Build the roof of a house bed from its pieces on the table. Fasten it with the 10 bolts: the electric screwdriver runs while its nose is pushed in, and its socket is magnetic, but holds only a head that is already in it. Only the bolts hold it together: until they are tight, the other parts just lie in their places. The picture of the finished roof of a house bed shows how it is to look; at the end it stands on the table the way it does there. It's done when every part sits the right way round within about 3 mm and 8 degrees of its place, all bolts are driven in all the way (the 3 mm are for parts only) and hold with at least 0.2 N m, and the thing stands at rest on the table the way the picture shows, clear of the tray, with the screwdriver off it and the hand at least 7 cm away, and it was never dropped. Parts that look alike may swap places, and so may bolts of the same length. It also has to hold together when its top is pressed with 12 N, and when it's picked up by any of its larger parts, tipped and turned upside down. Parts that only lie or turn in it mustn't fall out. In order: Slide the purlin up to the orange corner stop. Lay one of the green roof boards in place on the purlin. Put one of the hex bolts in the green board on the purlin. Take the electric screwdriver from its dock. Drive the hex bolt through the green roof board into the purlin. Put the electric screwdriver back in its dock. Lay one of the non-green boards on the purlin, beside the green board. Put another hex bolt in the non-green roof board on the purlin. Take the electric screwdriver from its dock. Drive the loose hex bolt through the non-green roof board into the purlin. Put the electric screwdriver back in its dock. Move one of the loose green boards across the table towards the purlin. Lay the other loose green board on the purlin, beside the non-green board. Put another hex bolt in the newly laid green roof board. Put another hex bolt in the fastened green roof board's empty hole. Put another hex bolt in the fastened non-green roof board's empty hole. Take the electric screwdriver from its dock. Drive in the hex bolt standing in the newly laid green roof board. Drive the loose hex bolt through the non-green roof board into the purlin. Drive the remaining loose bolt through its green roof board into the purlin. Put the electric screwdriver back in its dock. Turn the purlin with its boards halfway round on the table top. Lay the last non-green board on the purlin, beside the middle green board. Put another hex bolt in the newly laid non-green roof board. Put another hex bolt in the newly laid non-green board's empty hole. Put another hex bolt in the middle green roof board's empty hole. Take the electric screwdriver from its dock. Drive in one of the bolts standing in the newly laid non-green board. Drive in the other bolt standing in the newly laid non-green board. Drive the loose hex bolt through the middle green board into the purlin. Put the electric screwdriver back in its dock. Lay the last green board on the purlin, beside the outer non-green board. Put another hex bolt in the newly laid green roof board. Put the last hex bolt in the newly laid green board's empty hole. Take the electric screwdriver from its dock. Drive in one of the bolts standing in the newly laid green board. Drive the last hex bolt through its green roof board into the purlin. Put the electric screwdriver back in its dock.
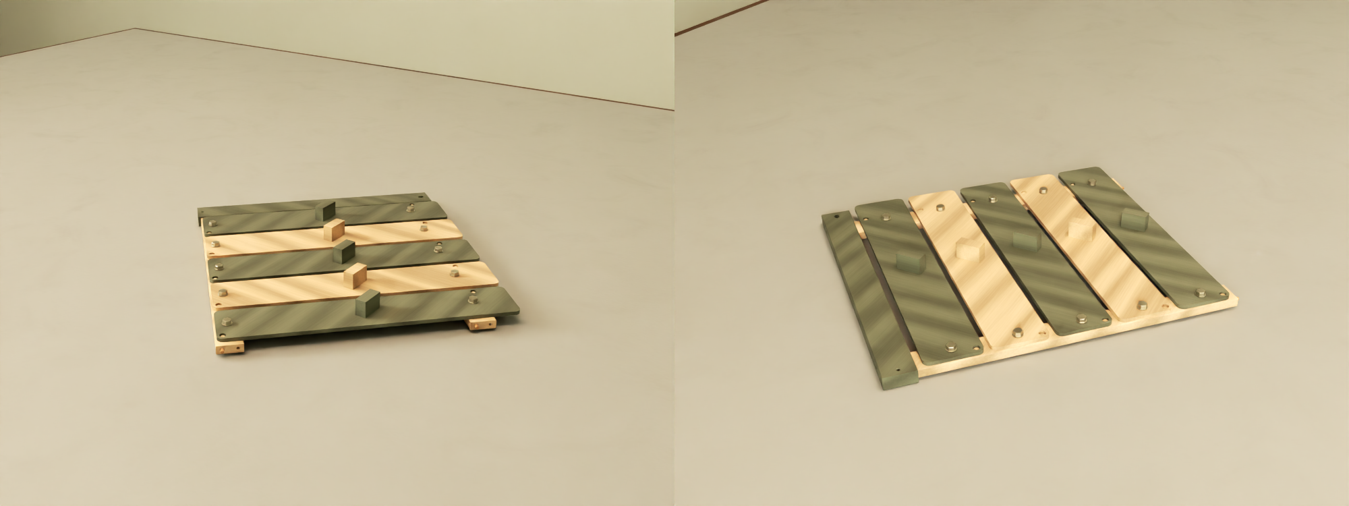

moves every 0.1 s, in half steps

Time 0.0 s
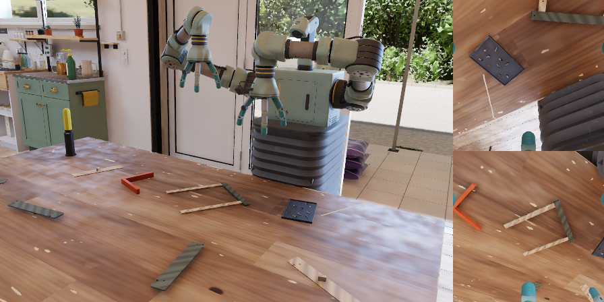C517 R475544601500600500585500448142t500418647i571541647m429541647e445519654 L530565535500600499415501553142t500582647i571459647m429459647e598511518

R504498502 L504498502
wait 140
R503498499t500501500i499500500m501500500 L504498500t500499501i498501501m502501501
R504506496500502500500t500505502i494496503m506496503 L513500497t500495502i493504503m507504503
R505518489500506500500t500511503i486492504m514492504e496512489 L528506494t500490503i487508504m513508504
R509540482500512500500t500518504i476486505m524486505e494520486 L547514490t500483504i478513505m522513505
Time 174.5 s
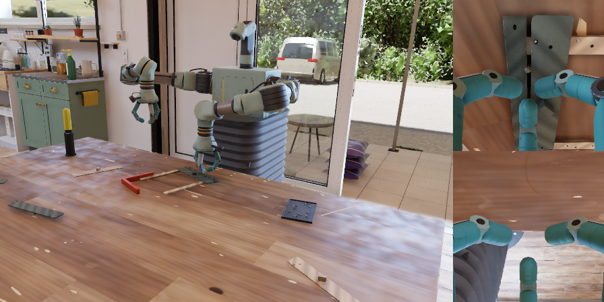C517 R415591647500600500451500587034t500475632i522513633m478512632e383546708 L481627593500600500468500405015t500515633i513492633m487492633e541547563

R503486499 L502486501
R503470499e500474496 L502470501e497474501
R504452500e500454496 L504452502e498454499
R504440502e499440497 L504440502e498440499
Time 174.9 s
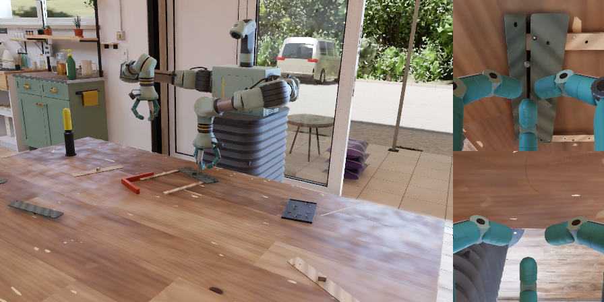C517 R415587647500600500451500587034t500475632i522513633m478512632e384542708 L481622593500600500468500405015t500515633i513492633m487492633e541543563

R504436502e499436497 L504438502e498440499
R502436501e499438497 L502438501e498442499
R502442501e497444496 L502444501
R502456501 L503456499
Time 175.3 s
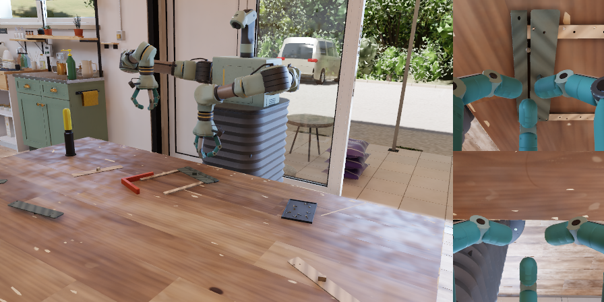C517 R415575647500600500451500587034t500475632i522513633m478512632e384530708 L481611593500600500468500405015t500515633i513492633m487492633e541531563

R504474502 L503474499
hold
hold
R503496499
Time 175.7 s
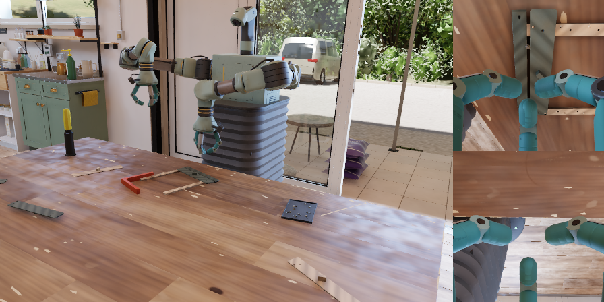C517 R415572647500600500451500587034t500475632i522513633m478512632e384528708 L481608593500600500468500405015t500515633i513492633m487492633e542529563

hold
hold
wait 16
B499497503
B495487515
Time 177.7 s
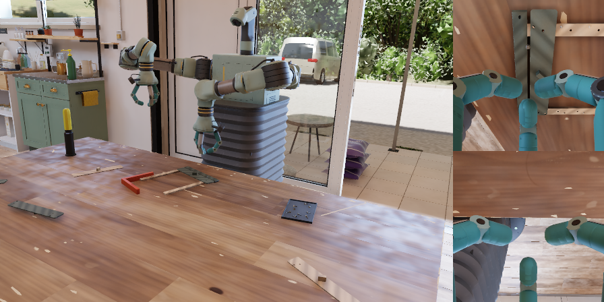C517 R415572646500600500451500587034t500475632i522513633m478512632e383528708 L481608593500600500468500405015t500515633i513492633m487492633e542529563

B490473532
B485459547
B483450555
B482448557
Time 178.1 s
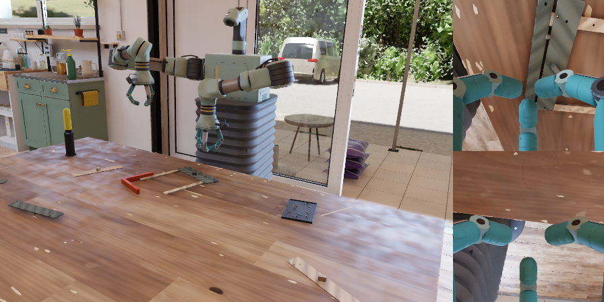C517 R409572646500600500439500579034t500475632i522513633m478512632e371528703 L483607603500600500482500402015t500515633i513492633m487492633e546529579

B483452554
B486461545
L507502495502500501500 B491475530
L509500496 B497490512
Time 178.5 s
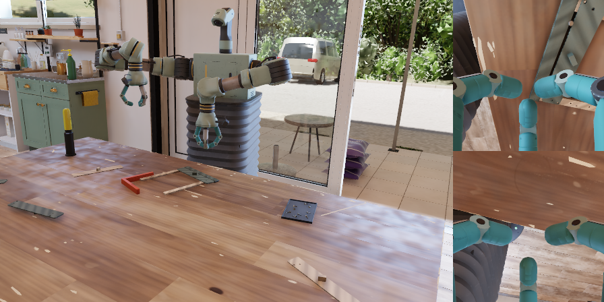C517 R404573645501600500430501572034t500475632i522513633m478512632e359528695 L482608610501600500493500400015t500515633i513492633m487492633e550529596

hold
hold
hold
hold
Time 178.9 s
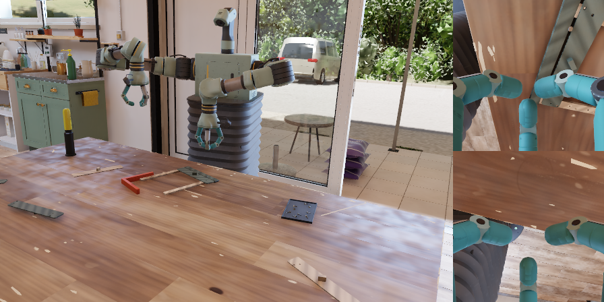C517 R406572644500600500430500572034t500475632i522513633m478512632e359528695 L483608609500600500493500400015t500515633i513492633m487492633e549529596

hold
hold
hold
hold
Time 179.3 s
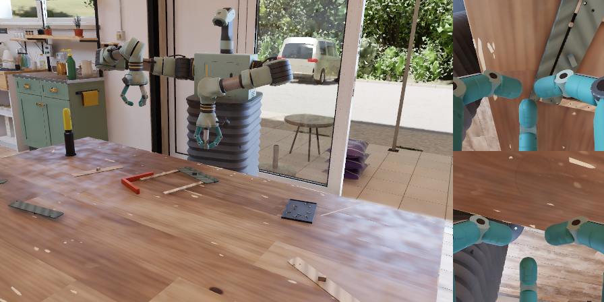C517 R405572645500600500430500572034t500475632i522513633m478512632e359528696 L482608610501600500493500400015t500515633i513492633m487492633e549529596

hold
hold
hold
hold
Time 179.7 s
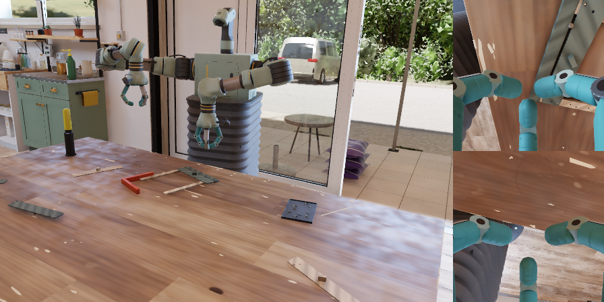C517 R405572645500600500430500572034t500475632i522513633m478512632e359528696 L482608610501600500493500400015t500515633i513492633m487492633e549529596

hold
R502496501m499501500
R492496503
R475496505500498500500t500498500i502501500m498501500
R449494508500496500500
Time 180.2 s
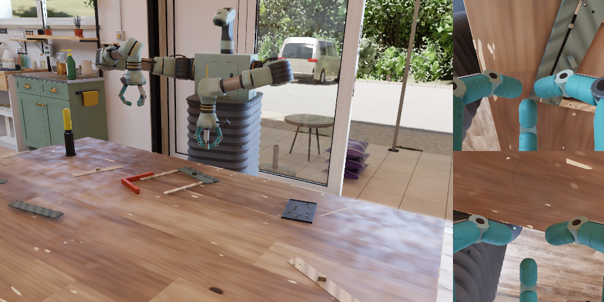C517 R402572645501600500430500571036t500474632i522513633m477513632e358528697 L483608610501600500493500400015t500515633i513492633m487492633e549529596

R428492509500494500500t500496500i504502500m497502500
R407490511500492500500
R397488513499490502500t500496501i504502500m496502500
R390486514499490502500t500497501m497502500
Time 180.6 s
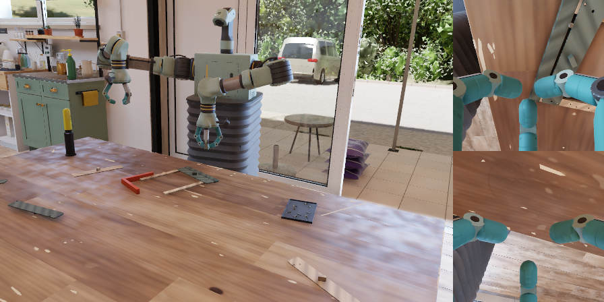C517 R384571647501600500426501567045t500470633i526515633m474515633e357528708 L482608610501600500493500400015t500515633i513492633m487492633e549529596

R390486514499490502500t500496503i504502503m496503503
R388488513499490502500t500497503m497502503
R388488513501490503500t500497503i504502505m496502505
R388488513501490503500t500497503
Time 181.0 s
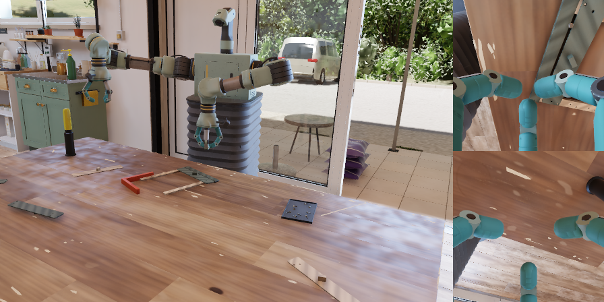C517 R362569649501600500422501563054t500466636i531518637m469518637e356528717 L482608610501600500493500400015t500515633i513492633m487492633e549529596

R391486512501490503500i503502504m497502504
R391486512499490502500t500496505i503502504m497502504
R390484514499490502500t500497503
R390484514499490502500t500496505i503502504m497501504
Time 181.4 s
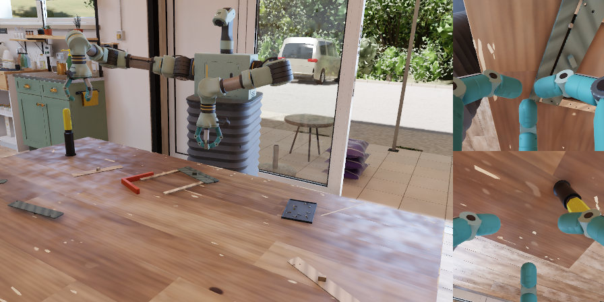C517 R343567651501600500419501558062t500462641i534520641m466520641e356527718 L482608610501600500493500400015t500515633i513492633m487492633e549529596

R392486515501490503500t500498502m498501503
R402486513501492503500t500497504i503501504m497501504
R417488510501494503500t500497503i502501503m498501503
R444490505499494502500t500497503
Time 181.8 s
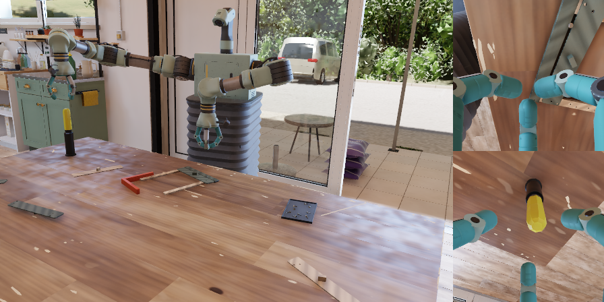C517 R322565653501600500416500554071t500457646i538522646m462522646e357524714 L482608610501600500493500400015t500515633i513492633m487492633e549529596

R468492502
R487494503
hold
hold
hold
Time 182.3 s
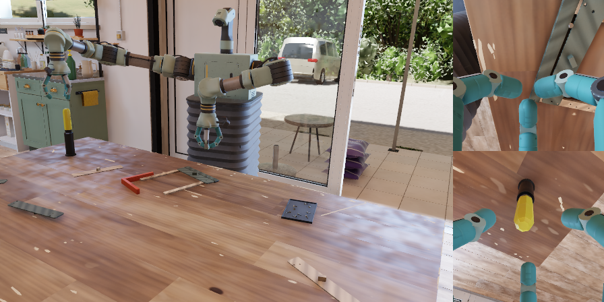C517 R319565653500600500415500552072t500456647i538522646m462522646e357523711 L483608610501600500493500400015t500515633i513492633m487492633e549529596

hold
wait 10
R504498502t500501500i499499500m501499500
R506508505t500504499i494497499m506497499
R507520513t500509499i488493498m512494498
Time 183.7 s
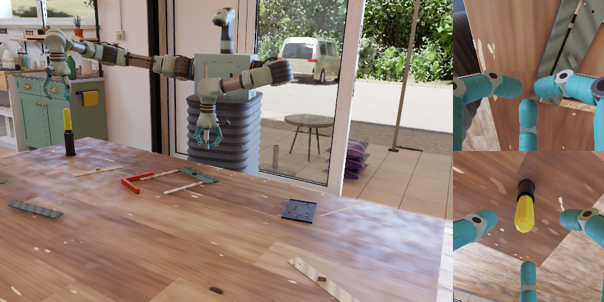C517 R319566654500600500415500552065t500459646i535520646m465520646e357524712 L483608610501600500493500400015t500515633i513492633m487492633e549529596

R510540521499500502500t500515496i481489494m519489494
R512558526497500501500t500514496i483490494m517490494
R510574525t500513495i485491493m515491493
R507582517t500509495i490494493m510494493
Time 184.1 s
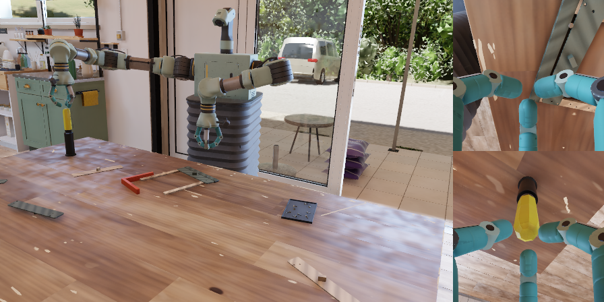C517 R320578658500600499415500552023t500476641i515509639m485509639e356530719 L482608610501600500493500400015t500515633i513492633m487492633e549529596

R505584507t500488498i515509499m485509499
R506584501t500485499m481511501
R506582501t500485500i520511502m479512502
R504564500t500495498i508505500m492505500
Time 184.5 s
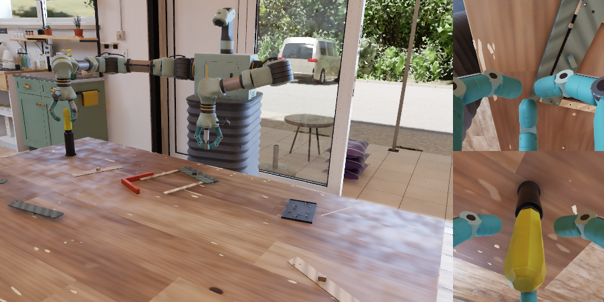C517 R321594658500600499415500552059t500462640i532519639m467519638e356535721 L482608610501600500493500400015t500515633i513492633m487492633e549529596

R504544502t500501498i502501500m498501500
R504528502
R502512501
R502504501t500499500
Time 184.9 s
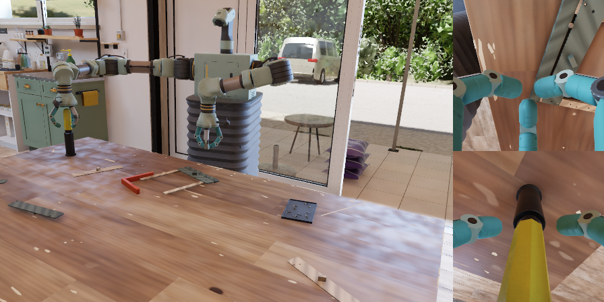C517 R321600658500600499415500552058t500464638i532519639m467519638e355537721 L483608610501600500493500400015t500515633i513492633m487492633e549529596

Rt500499501
R502498501
hold
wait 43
R504500502499500502500
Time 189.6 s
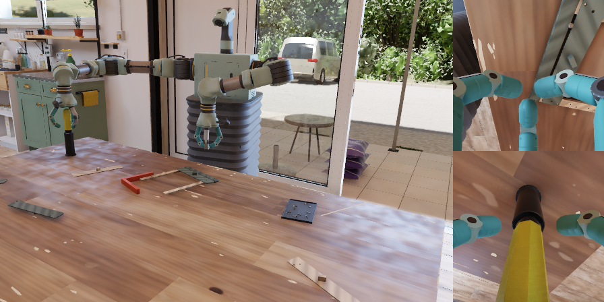C517 R321600658500600499415500552059t500463639i532519639m467519638e355537721 L482608610501600500493500400015t500515633i513492633m487492633e549529596

R504504502498500504500
R504504502500500504500
R504502502500500504500
R504500502
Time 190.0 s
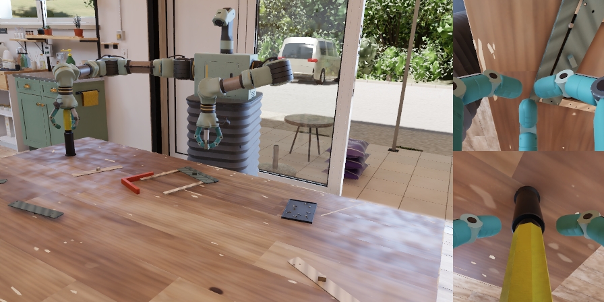C517 R321602658497600499415499552059t500463639i532519639m467519638e355537722 L482608610501600500493500400015t500515633i513492633m487492633e549529596

R504500502498500504500
R504498502
hold
hold
R504498502
